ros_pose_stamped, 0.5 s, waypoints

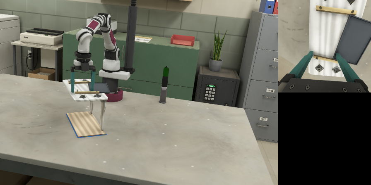R 490 -1 206, 0 0 -100, -57 82 0, 80. Camera 1778 473 669, -94 -15 -32, -19 98 9
pose: {position: {x: 0.4905, y: -0.0007, z: 0.2060}, orientation: {x: 0.301, y: -0.954, z: 0.000, w: 0.002}}
gripper: {position: 0.0800}

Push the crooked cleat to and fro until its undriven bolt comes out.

pose: {position: {x: 0.4943, y: 0.0029, z: 0.2059}, orientation: {x: 0.301, y: -0.954, z: 0.001, w: 0.001}}
gripper: {position: 0.0600}
